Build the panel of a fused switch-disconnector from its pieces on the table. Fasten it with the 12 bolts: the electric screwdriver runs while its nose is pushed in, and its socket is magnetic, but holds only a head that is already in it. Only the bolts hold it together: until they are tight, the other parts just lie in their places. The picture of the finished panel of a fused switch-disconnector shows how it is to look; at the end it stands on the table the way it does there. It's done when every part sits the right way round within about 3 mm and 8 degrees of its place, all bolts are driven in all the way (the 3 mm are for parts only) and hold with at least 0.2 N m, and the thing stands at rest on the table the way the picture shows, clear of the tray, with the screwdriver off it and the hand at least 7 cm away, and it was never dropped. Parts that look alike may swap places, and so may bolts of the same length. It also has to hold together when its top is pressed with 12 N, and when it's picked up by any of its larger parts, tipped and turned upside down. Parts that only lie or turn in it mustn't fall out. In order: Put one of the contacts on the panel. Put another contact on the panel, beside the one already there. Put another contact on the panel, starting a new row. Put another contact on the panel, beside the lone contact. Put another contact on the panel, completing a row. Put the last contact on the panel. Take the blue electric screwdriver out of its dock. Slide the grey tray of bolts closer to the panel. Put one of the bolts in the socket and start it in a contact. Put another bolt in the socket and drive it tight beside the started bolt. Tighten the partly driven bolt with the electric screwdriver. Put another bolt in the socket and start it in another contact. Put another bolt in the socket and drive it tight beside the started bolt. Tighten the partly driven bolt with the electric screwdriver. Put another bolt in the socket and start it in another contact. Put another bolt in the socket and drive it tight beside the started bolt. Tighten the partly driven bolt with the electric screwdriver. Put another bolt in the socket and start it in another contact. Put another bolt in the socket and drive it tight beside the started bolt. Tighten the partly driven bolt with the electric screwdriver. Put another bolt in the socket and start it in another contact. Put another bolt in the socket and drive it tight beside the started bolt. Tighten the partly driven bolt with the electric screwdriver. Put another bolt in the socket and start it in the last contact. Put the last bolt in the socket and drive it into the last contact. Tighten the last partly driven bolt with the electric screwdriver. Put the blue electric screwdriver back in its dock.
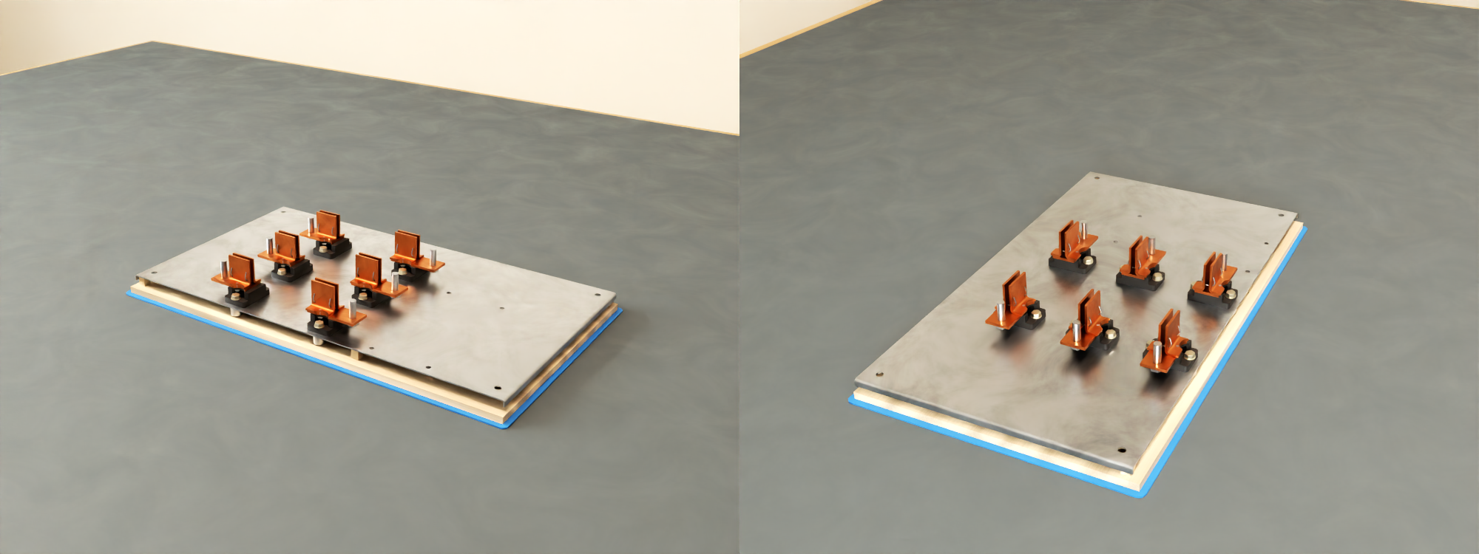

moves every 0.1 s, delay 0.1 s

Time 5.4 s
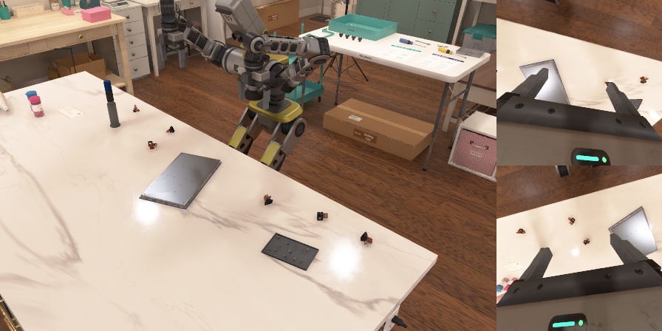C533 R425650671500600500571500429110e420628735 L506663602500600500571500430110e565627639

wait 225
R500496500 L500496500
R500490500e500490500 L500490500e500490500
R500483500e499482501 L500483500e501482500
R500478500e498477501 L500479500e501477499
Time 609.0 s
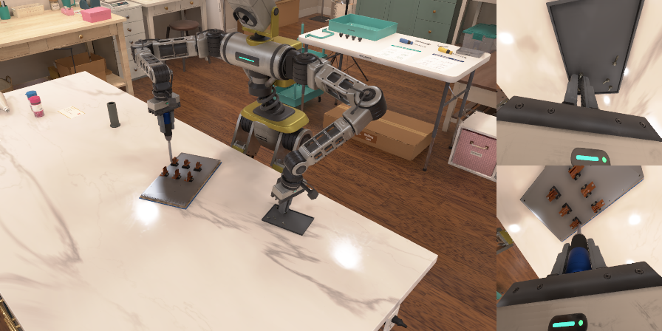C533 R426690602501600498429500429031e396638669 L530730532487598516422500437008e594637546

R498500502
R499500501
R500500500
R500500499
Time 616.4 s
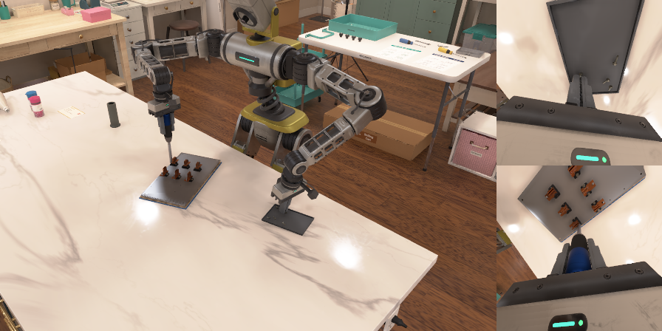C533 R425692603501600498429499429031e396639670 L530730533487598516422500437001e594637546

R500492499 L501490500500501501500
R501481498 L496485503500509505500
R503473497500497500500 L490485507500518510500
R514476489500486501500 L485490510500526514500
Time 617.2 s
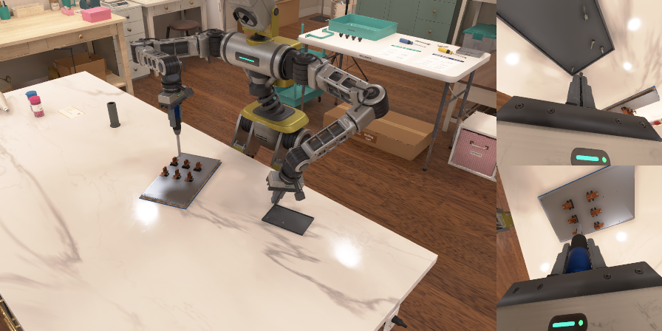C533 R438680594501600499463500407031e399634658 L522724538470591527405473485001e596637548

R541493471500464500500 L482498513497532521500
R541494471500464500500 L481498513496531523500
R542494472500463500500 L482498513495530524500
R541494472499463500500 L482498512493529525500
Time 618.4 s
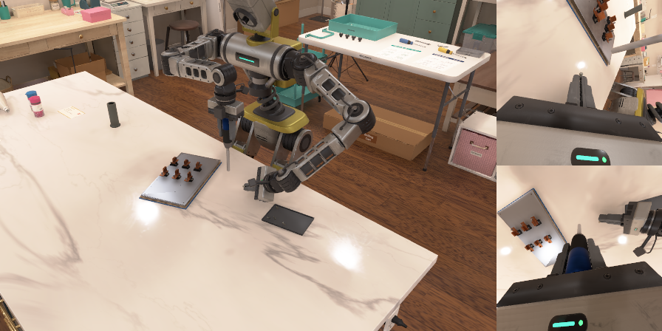C533 R483676563501600501585500447031e435629616 L498720554439552559518436575001e585647543

L483496512487517532500
R500500500 L484496511487515533500
L484496511487514532500
L484496512488513529500e486517500
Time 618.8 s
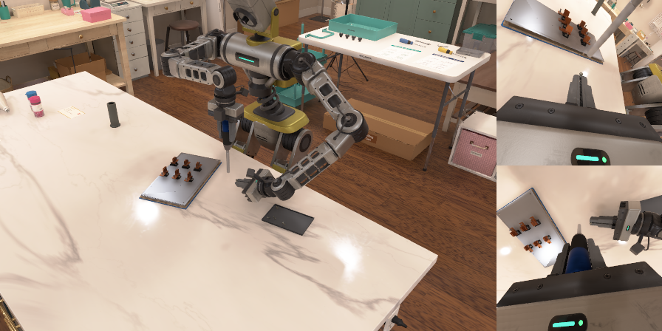C533 R483677563501600502585500447031e435630616 L491718558433534566559471575001e581655543

L485496512490511524500
L488498510494507515500
L491500509
L495500506499500501500
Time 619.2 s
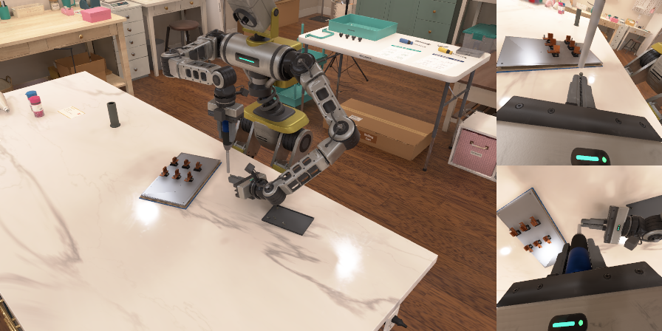C533 R483677563501600502585500447031e435630616 L485717563434523572573499568001e576661543

hold
hold
hold
hold
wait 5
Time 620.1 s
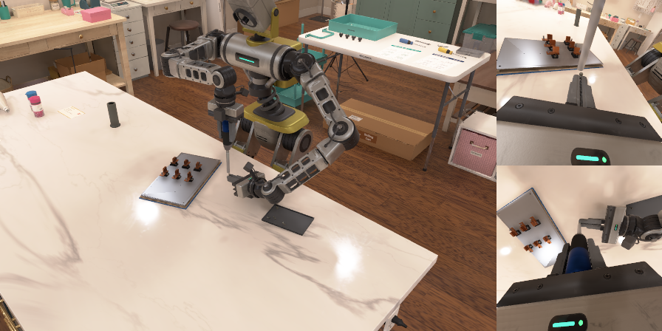C533 R483677563501600502585500447031e435630616 L484717564434523571573499568001e576662543

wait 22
R501499502
R501500503
R501501503
R501501503
R501501502
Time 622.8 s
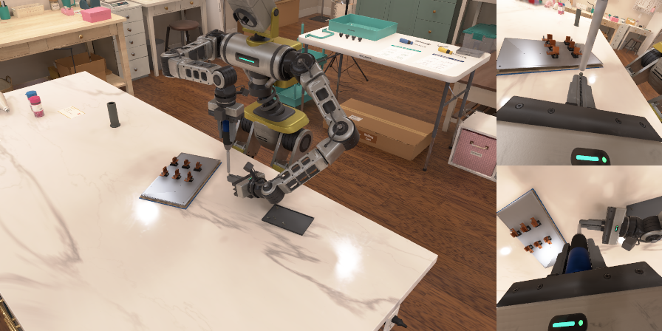C533 R483678564501600502585500447031e435631616 L484717564434523571573499568001e576662543

R501502501
R500502500
R500502499
R501501499
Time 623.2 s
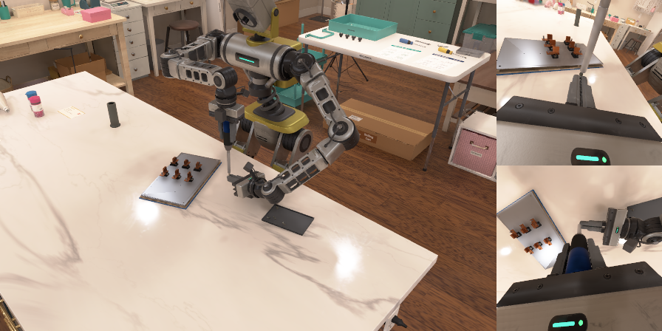C533 R484679564501600502585500447031e434631616 L484717564434523571573499568001e576662543

R501501498
R501501498
R501500498
L500499499498501499500
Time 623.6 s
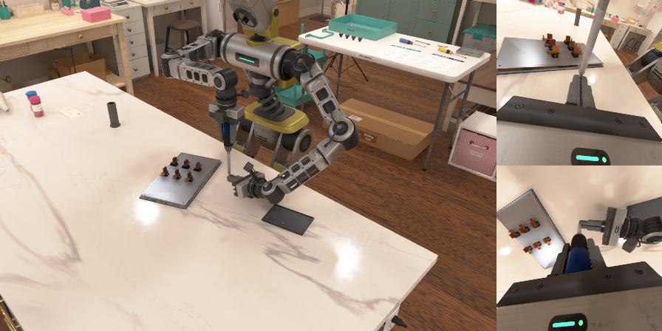C533 R484679564501600502585500447031e435631616 L484717564434523571573499568001e576662543

R501499500500501500500 L501499498495501496500
R500499501500518500500 L501499498493500494500
R499499501500539499500 L501499499493499494500
R499500501500551499500
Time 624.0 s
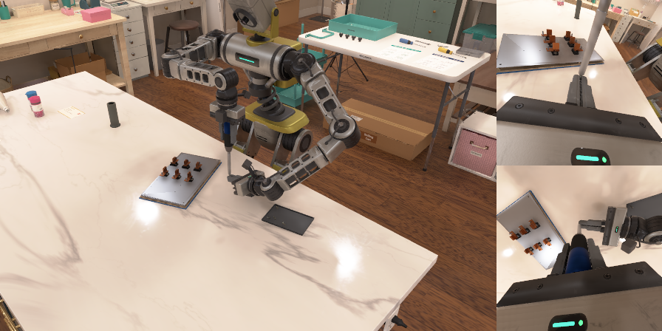C533 R484679563500600501579500438031e435631616 L484717563436531570574500568001e576659542

R499500501501554500500 L500500500499500499500
R500501501501554500500
R500501501500554500500
R500500501500554500500
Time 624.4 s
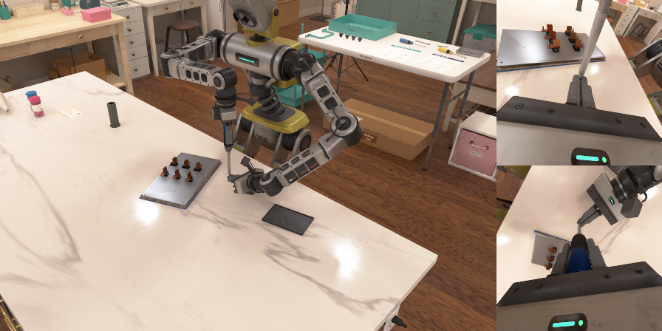C533 R484679564502600500513500401031e434631616 L484717563437536569573500568001e577657542

R500500501501554499500
R500500500500554499500
R501500501500552500500
R501499500500532500500 L500499500
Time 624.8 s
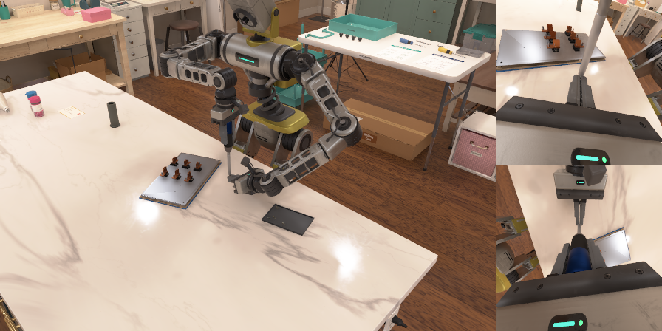C533 R484680564502600499438500422031e433631617 L484717563437536569573500568001e577658542

R501500500500506500500
R501500500500492500500
R501500500500489500500
R501500500500490499500
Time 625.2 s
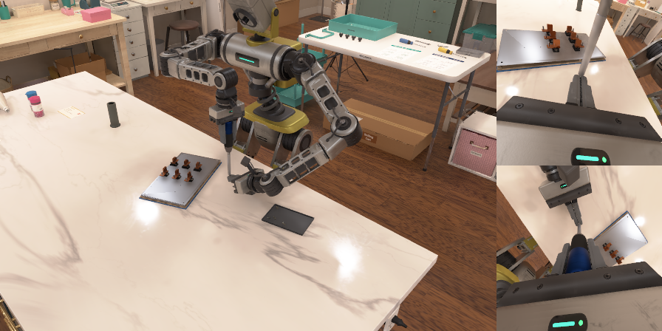C533 R484680564501600498422500437031e434631617 L484717563437536568573500568001e577657542

R500501500500493499500
hold
hold
hold
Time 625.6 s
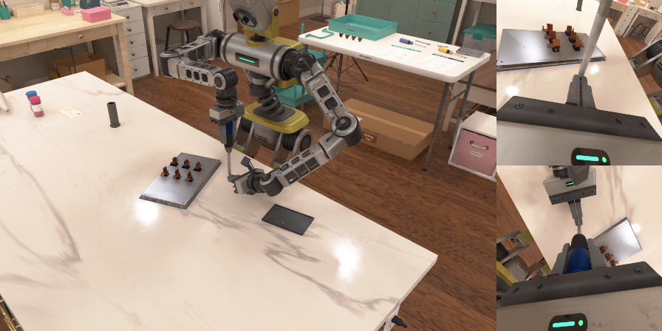C533 R484680564501600499429500429031e434631617 L484717563437536568573500568001e577657542

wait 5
L500499500500500500514
L500499500500500500509
hold
R500499500 L500501500
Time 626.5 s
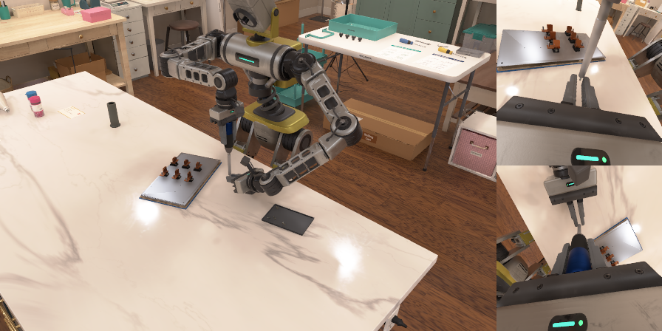C533 R484680564502600499429500429031e434631617 L484717563437536568573500568011e577657542

hold
hold
hold
hold
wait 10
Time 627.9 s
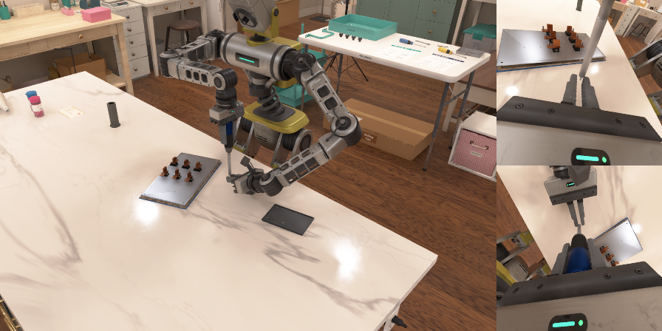C533 R484680564502600499429500430031e433631617 L484717563437536568573500568010e577657542

hold
hold
hold
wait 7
R500497500 L502500499
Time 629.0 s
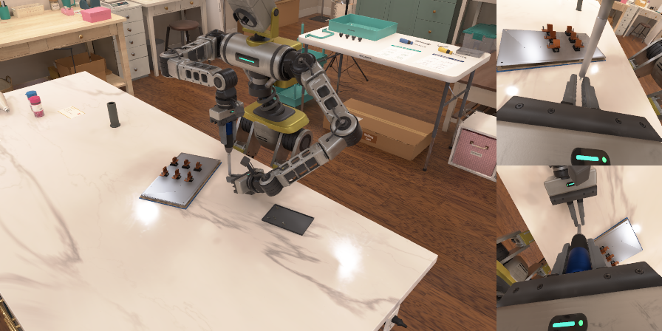C533 R484680564502600499429500430031e433631617 L484717563437536568573500568010e577657542

R500491500 L505500494
R496486503 L509500489502498497500
R484488512 L512499486507493489500
R471492521 L513499485511488481503
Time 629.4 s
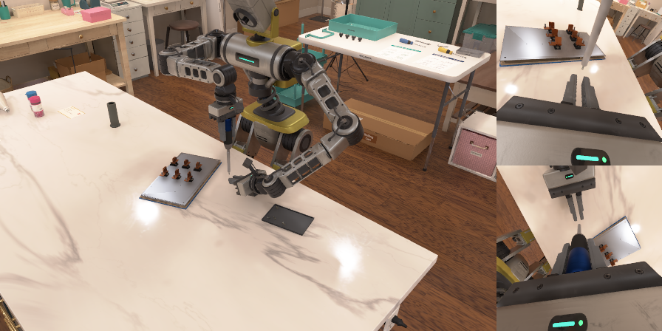C533 R483676565502600499429500429031e433629617 L487717560436537568572495570010e578657542

R460498528500500500500 L511501485514484475500
R455502531 L511503485516482472497
R454504532 L511503486517482471500e503485497
R454505531 L510502486517481472500
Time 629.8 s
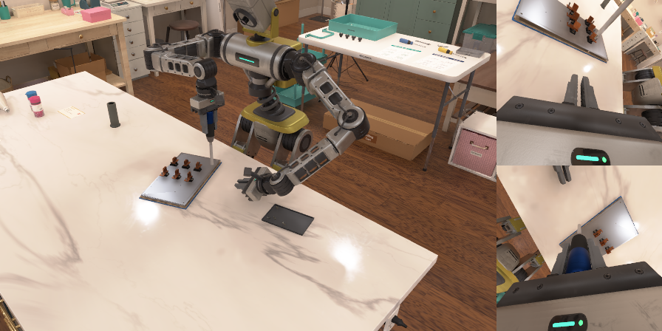C533 R465676576502600498429500430031e418630628 L492718554436546562544456578008e582652542

R456505530 L511502486517480472500
R458504529 L512503487517479472500
R459503528 L511503487517478473500
R459505528 L510503487517477474500
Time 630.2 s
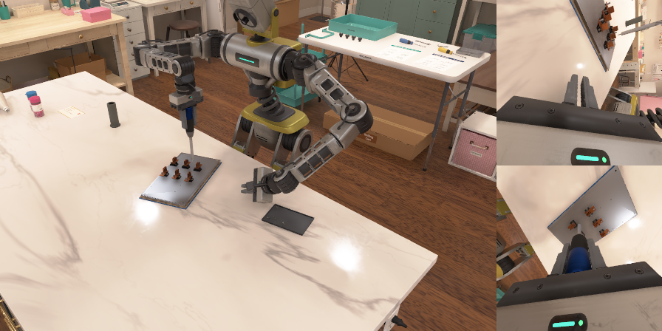C533 R446678589502600498429500429031e404632645 L497719548440556556497428569008e583646542

R461508528 L509502487516476474500
R468511524 L509502486515476475500
R483514515 L510502486515475475500
R495514506 L511502486515473476500e501489499
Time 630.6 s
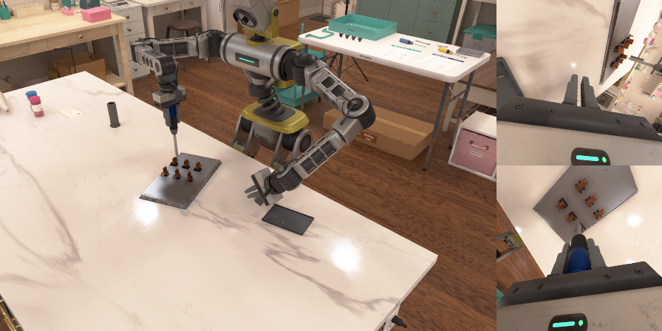C533 R431682600502600498429500429031e397635663 L501720542443565550449424541008e585643542

R500508501 L510502487514473477500
L510502487514472477500
L511502487514471478500
L512503486513471479500
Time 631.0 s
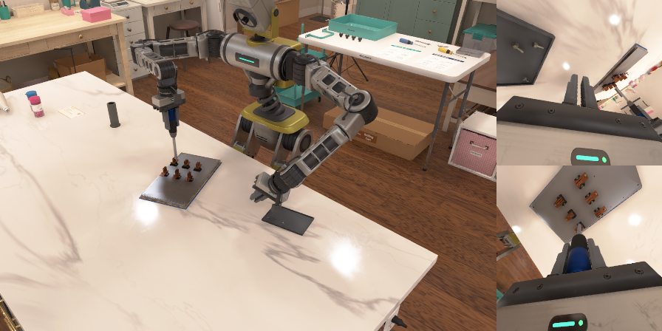C533 R431686600501600499429500429031e397637665 L506721536448574543418444498008e585639542

L511503485512470480500
L511503485512469480500
L511503485512469480500
L511503486511470481500e502501501
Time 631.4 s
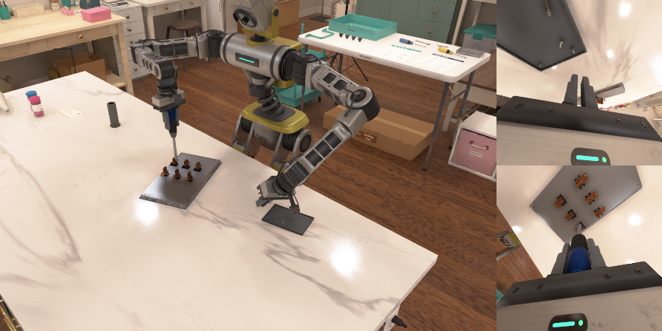C533 R431686600501600499429500429031e397637665 L511722530453581535417474451008e587636542

L510504488509472483500
L508506491508478486500
L503508495505487492500
L501511498502495497500
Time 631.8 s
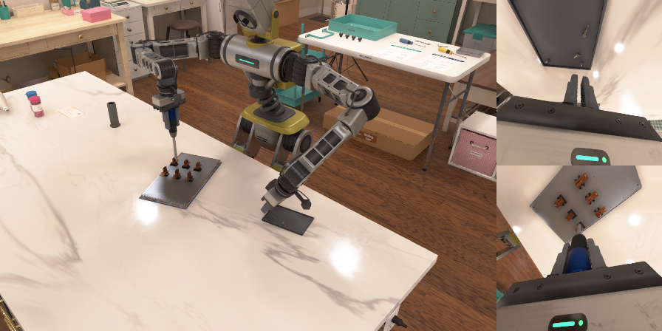C533 R431685600501600498429500429031e397637665 L515724525460586531437499422008e587636542

hold
hold
L500500500
hold
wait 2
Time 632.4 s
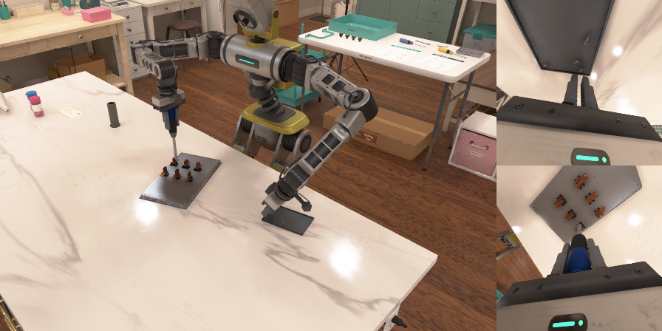C533 R431686600501600498429500429031e397637665 L515726525461587531439500421008e585637541

hold
hold
hold
hold
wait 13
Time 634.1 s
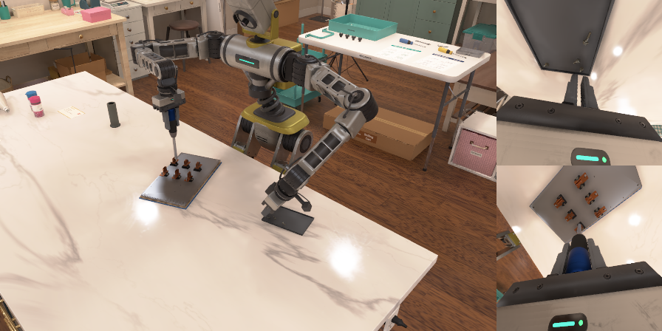C533 R431686600501600498429500429031e397637665 L515726525461587531439500421008e585637541

hold
hold
hold
hold
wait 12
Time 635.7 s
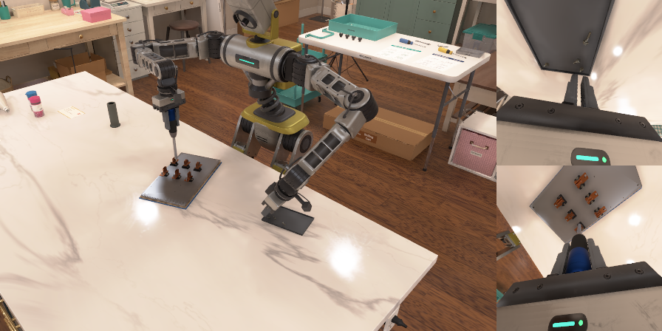C533 R431686600501600498429500429031e397637665 L515726525461587531439500421008e585637541

hold
hold
hold
hold
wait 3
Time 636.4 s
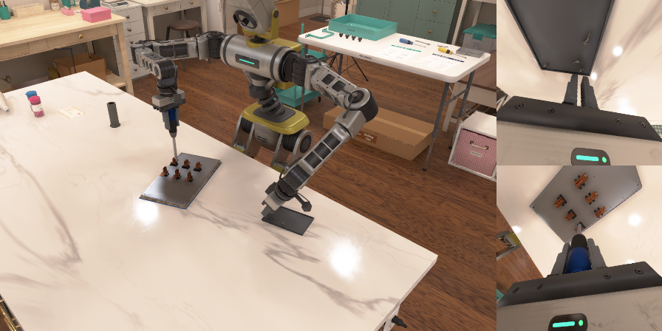C533 R431686600501600498429500429031e397637665 L515726525461587531439500421008e585637541

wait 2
R501501501 L500502500
R501502501 L499505501
R500504501 L499506501500501500500
R500504501 L500505500e499506500
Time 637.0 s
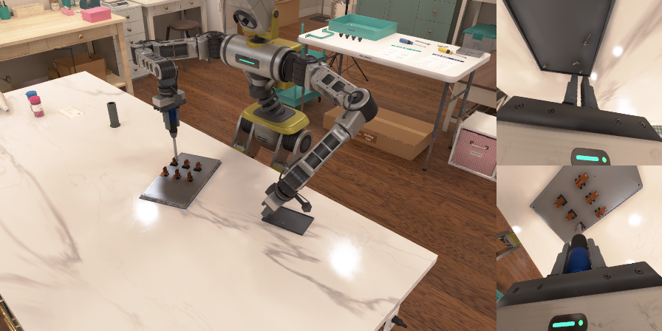C533 R431686600501600498429500429031e397638665 L515727525461587531439500421008e585637541

R500504501 L500504499
R500504500 L501503500
R500503500 L500502500500501500500
R500502500
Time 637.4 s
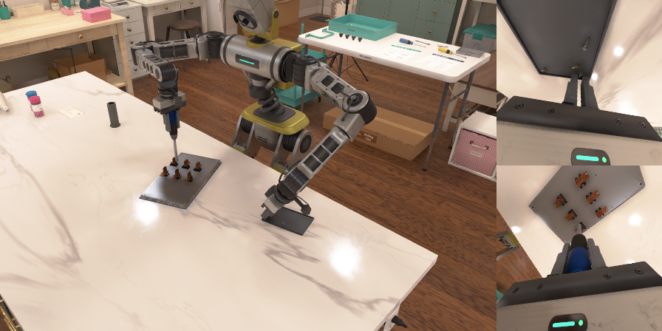C533 R431688601501600498429500429031e397639665 L515729525461587531438500422008e584639541

R500502500 L500502500
R500502500 L500503500
R500502500
hold
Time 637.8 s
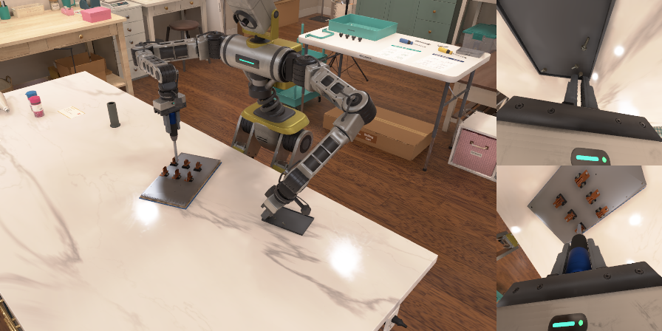C533 R431690601501600498429500429031e397639665 L515729525461587532437500422008e584639541

R500501501
hold
R499501500
R498501499
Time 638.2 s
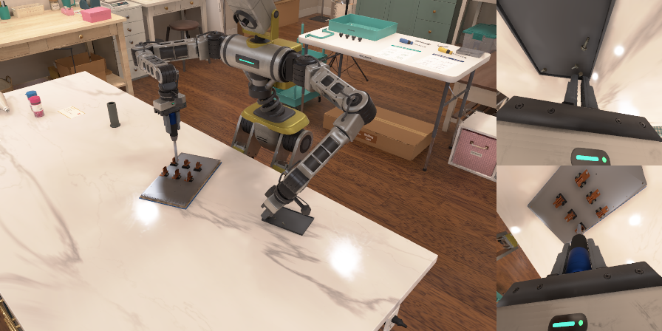C533 R431690601501600498429500429031e396639666 L515729525461586532437500422008e584639541

R499501498
R501501497
R502501499
R502500501
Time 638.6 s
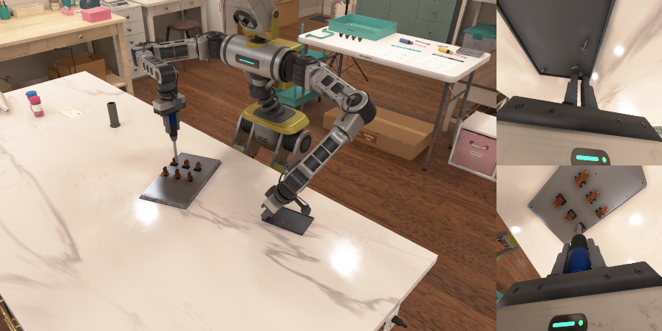C533 R431690601501600499429500429031e397640665 L515729525461586532437500422007e584639541

R501499501
R499499500
hold
R499500498
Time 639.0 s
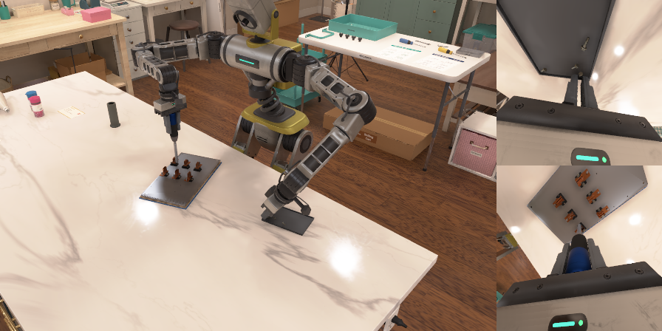C533 R431690601501600499429500429031e397640665 L515729525461586532437500422007e584639541

hold
R500500499
R500500500
hold
hold
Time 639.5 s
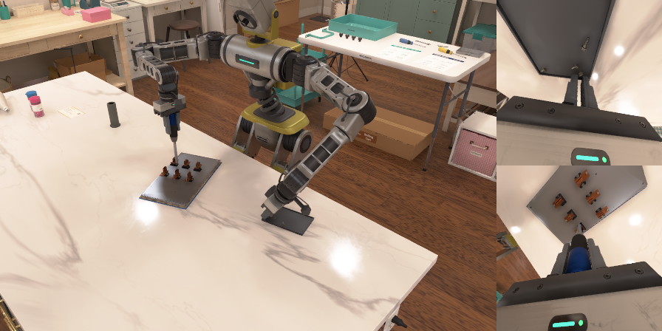C533 R431691601501600498429500429031e397640665 L515729525461586532437500422007e584639541

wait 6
L501503500500500500503
R500500499 L501503500500500500503
R500501499 L500503500500500499492
hold
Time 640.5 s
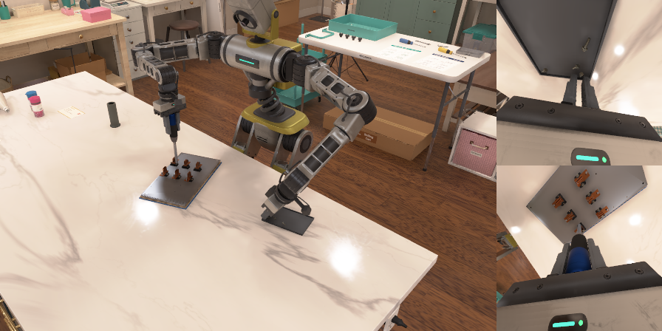C533 R431691601501600498429500429031e397640665 L515729526461586532437500422010e584639541

R500501500
R500500501
R499500501
R498501500
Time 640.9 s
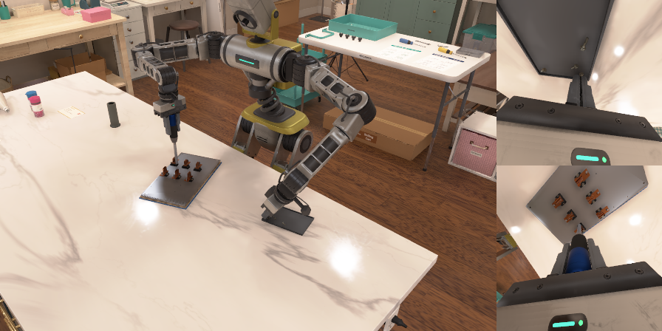C533 R431691601501600498429500429031e397640665 L515729525461587531437500422001e584639541

R499501498 L501503501500500500500
R500500498
R502500499
R502500500
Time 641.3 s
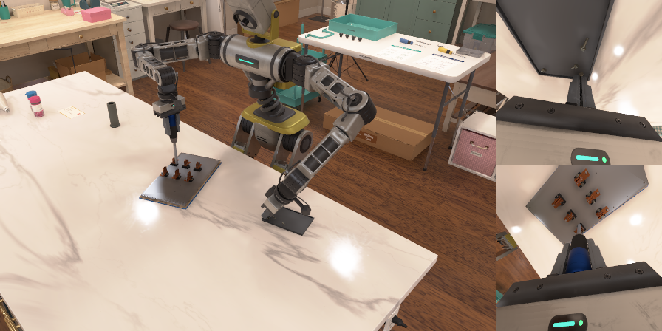C533 R431691600502600499429500430031e397640665 L515729525461587531437500422001e584639541

R502500502
R500501502
R498501501
R499501500
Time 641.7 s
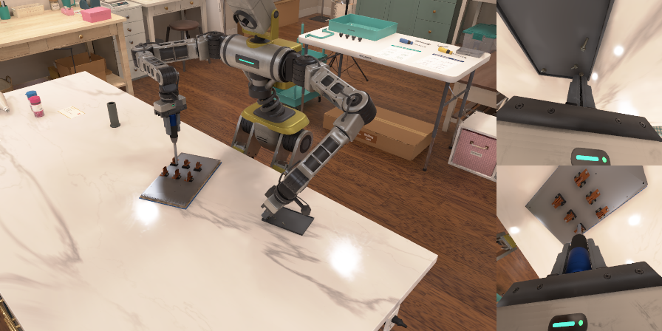C533 R431692601501600498429499429031e397640666 L515729525461587531437500422001e584639541

R500500499
hold
hold
hold
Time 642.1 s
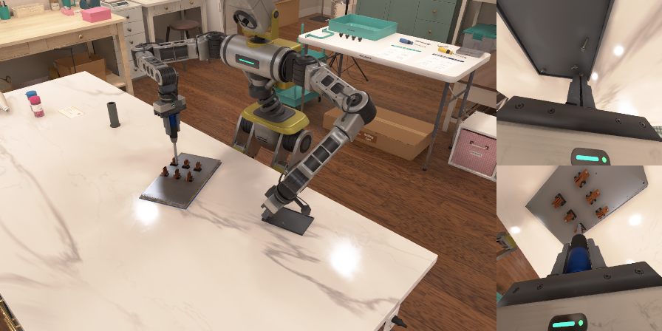C533 R431691601501600498429500429031e397640665 L515729525461587531437500422001e584639541

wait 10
R500501500
R500503500
hold
R500504499
hold
R500504500
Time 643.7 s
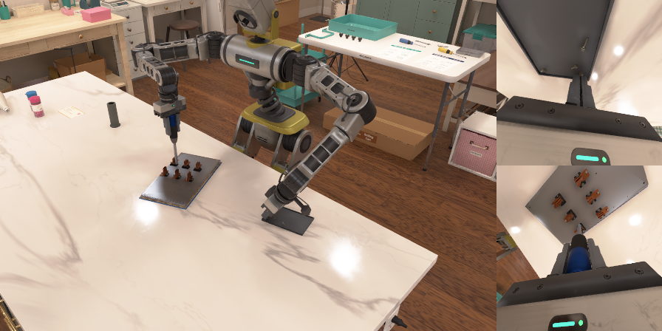C533 R431692601501600498429500429031e397641665 L515729525461587531437500422001e584639541

R500504500
hold
hold
hold
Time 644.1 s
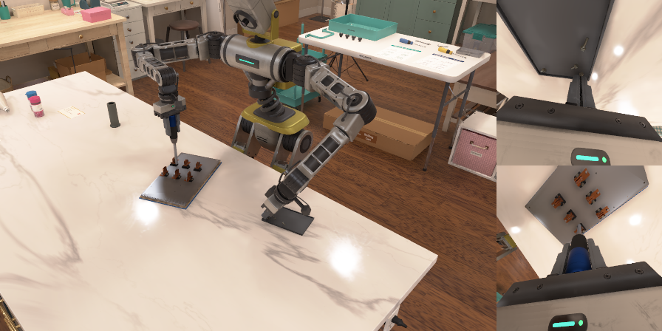C533 R431692601501600498429500429031e397641665 L515729525461587531437500422001e584639541

hold
hold
hold
hold
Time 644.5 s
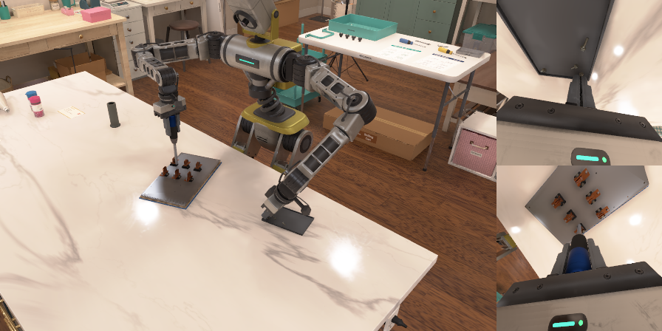C533 R431692601501600498429500429031e397641665 L515729525461587531437500422001e584639541

hold
hold
hold
hold
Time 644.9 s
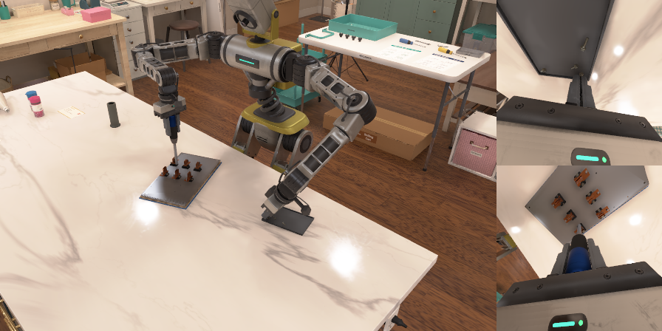C533 R431692601501600498429500429031e397641665 L515729525461587531437500422001e584639541

hold
R500501500
R500500500
hold
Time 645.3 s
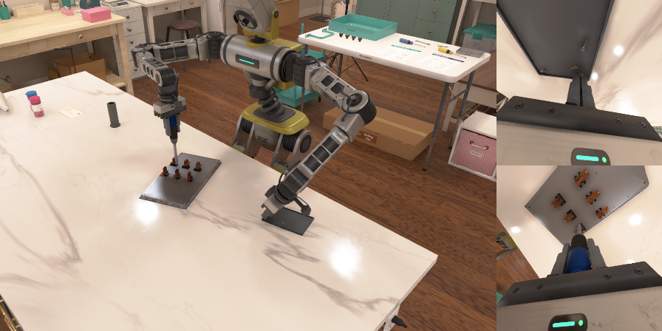C533 R431692601501600498429500429031e397641665 L515729525461587531437500422001e584639541

R501501499
hold
hold
R500501500
